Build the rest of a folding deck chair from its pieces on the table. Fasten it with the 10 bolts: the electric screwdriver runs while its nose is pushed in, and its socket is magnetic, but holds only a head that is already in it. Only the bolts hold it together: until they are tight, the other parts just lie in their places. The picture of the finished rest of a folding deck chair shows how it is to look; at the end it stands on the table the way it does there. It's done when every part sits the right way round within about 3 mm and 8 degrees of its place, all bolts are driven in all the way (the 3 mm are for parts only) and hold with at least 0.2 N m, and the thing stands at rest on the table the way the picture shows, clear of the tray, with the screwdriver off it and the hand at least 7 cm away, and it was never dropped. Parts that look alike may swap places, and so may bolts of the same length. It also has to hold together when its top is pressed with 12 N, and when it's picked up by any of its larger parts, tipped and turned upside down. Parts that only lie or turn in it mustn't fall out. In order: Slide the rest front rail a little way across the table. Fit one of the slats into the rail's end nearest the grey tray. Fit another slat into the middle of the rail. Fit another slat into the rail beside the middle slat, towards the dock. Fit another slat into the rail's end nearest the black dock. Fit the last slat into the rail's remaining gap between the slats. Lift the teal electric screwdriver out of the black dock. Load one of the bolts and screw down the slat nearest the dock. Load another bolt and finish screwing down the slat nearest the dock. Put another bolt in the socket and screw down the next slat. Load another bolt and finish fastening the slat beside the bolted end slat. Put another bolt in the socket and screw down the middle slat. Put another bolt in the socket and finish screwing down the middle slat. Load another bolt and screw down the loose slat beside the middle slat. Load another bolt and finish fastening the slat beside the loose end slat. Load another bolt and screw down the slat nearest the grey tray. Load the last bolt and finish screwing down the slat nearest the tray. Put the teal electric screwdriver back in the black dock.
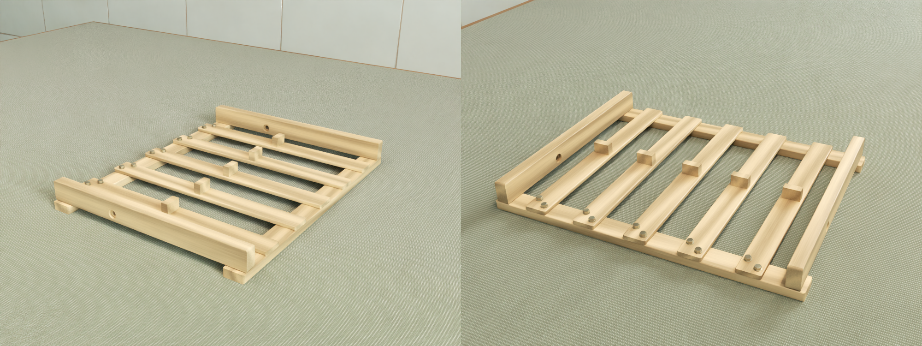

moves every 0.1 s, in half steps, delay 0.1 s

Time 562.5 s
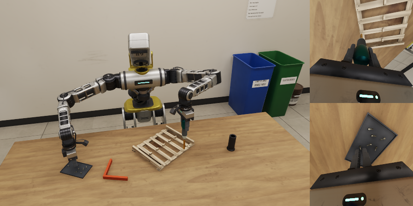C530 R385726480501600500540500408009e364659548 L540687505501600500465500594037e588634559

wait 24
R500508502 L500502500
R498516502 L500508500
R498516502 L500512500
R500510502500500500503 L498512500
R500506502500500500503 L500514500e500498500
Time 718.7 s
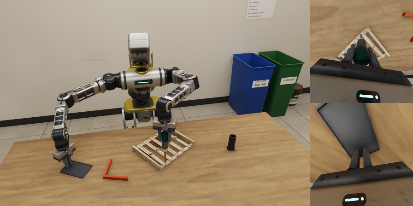C530 R375728481501600500448500415011e362660551 L511685477500600500403500523037e551631537

R500504500 L500504502
L500504502
R500502500500500500497 L500502500
hold
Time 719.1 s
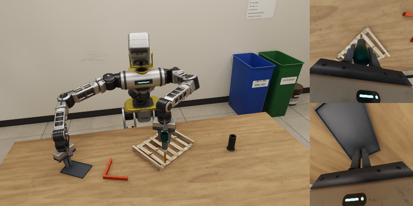C530 R375729481501600500447500415006e362661551 L511686478500600500403500523037e551632537

hold
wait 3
R502496500
R504486500
R508484496
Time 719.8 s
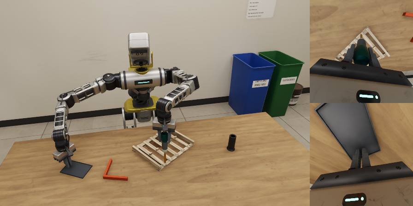C530 R375728481501600500447500415006e362661551 L511686478500600500403500523037e551632537

R516494492
R516506492
R506514496e504498494
R500512500
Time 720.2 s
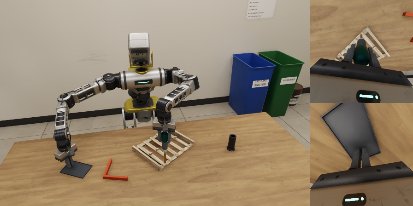C530 R378727480501600500447500415006e363661550 L511686478500600500403500523037e551632537

R500504500500498500505
R502502500500498500504
R500500500500500500500
R500494500
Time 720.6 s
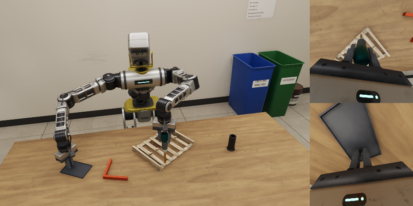C530 R378729480500600500448500415010e363660550 L511686478500600500403500523037e551632537

R496486502
R492484506
R486490510
R486496508
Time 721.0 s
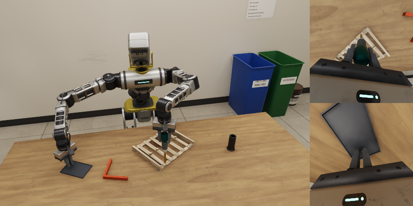C530 R376726481500600500448500415010e363660550 L511686478500600500403500523037e551632537

hold
hold
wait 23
L502496500
L502494498
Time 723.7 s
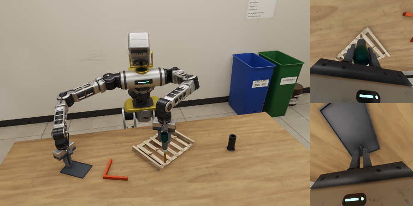C530 R375726482500600500448500415010e362659552 L511686478500600500403500523037e551632537

L500496498
L498500500
L500502500
L502502500
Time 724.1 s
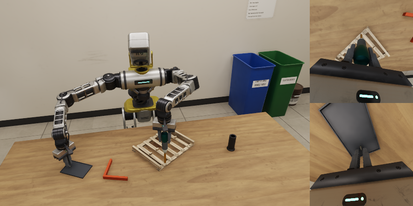C530 R375726482500600500448500415010e362659552 L511686477500600500403500523037e551632537

hold
hold
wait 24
R500504500 L500500500
R498512502 L498506500
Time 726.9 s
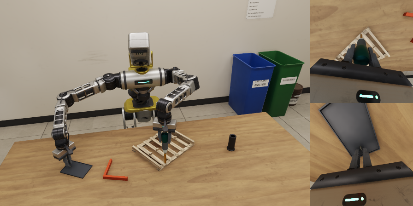C530 R375726482500600500448500415010e362659552 L511687477500600500403500523037e551632537

R498518502 L498510502
R498514500 L500512502
R500506500500500502497 L502512500
R500502500500500502504 L502512500
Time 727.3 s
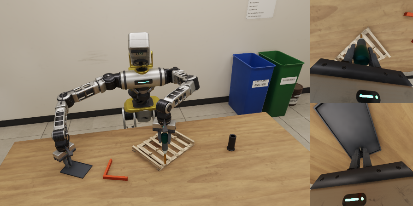C530 R374729482500600500448500415010e362660551 L511688478500600500403500523037e551633537

L500512500
hold
R500500498500500500495
hold
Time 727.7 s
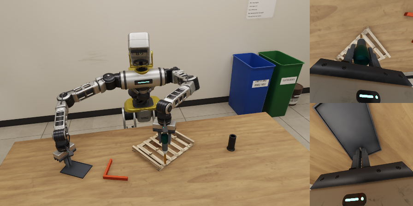C530 R375729482500600500448500415002e362660551 L511688478500600500403500523037e551633537

hold
hold
hold
L500510500
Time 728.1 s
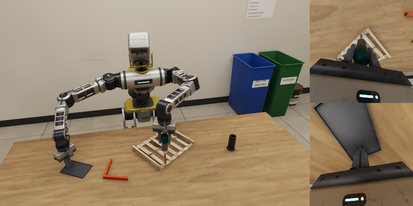C530 R374729482500600500448500415002e362660551 L511688478500600500403500523037e551633537

hold
hold
R500492500
R500476500 L500510500
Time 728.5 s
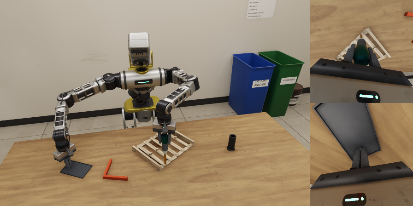C530 R375729482500600500448500415002e362660551 L511689478500600500403500523037e551633537

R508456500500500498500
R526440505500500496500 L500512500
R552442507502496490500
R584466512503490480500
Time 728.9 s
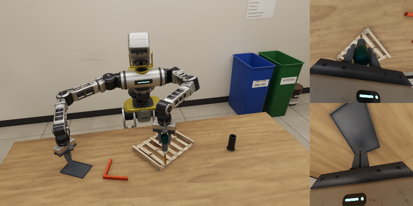C530 R379718483502600499448501415002e361658552 L511689478500600500403500523037e551633537

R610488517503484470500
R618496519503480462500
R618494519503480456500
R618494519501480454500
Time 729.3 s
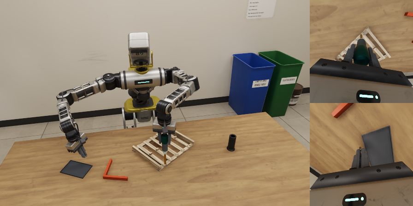C530 R402715486525597503461513409002e362658552 L511689478500600500403500523037e551633537

R620496517497480454500e508512492
R620494517495480454500
R620494519495480454500
R620494519493482454500 L500512500
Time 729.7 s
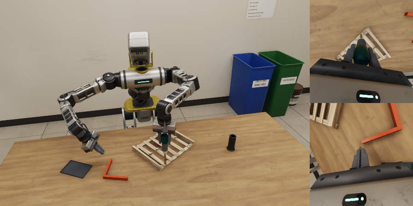C530 R428713490555583508481521404002e364661550 L511689478500600500403500523037e551633537

R618492517491484454500
R614492517491486454500
R614492519489486454500
R614490519487488454500e528546485
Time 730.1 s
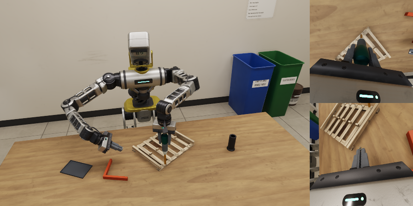C530 R450712494576564511498519402002e368669547 L511689478500600500403500523037e551633537

R614488519487490454500
R612488517487492456500 L500510500
R610490517489494460500
R606492519491496468500
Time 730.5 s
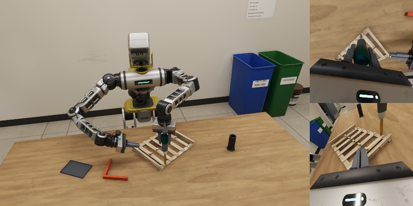C530 R478709499594532514512506401002e376681544 L511689478500600500403500523037e551634537

R594494517493498478500
R574496512496500488500
R550498507498500496500
R522500505 L500510500
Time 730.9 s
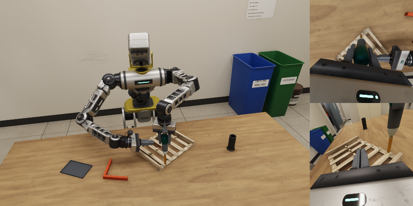C530 R497708502597518514514500401002e388691541 L511689478500600500403500523037e551634537

hold
hold
hold
hold
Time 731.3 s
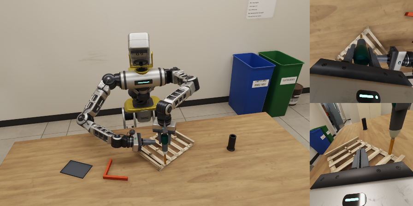C530 R498708502597519514514500401002e389692541 L511689478500600500403500523037e551634537

L500510500
hold
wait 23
L500506500
L500502500
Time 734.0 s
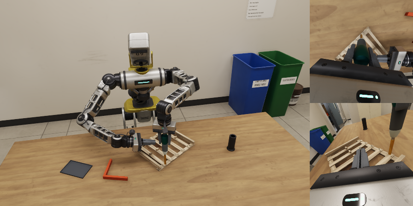C530 R498708503597519514514500401002e389692541 L511689478500600500403500523037e551634537

L498502510494500500500
L497504524482500498500e544478519
L495506538470500497500
L495510546464500497500
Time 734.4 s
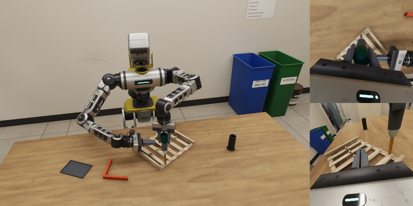C530 R498708502597519514514500401002e389692541 L510689480501600493403503523037e556631539

L495514550462500497500
L495518548464500497500
L495512540474502497500
L495500528484502500500
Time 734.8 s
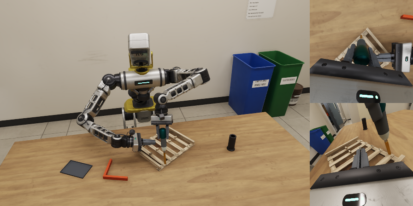C530 R498708502597519514514500401002e389692541 L509690489504595468403511521037e567625546

L498486516494500500500
L500470504
R500500500 L498452494508508498500
L498432486518518494500
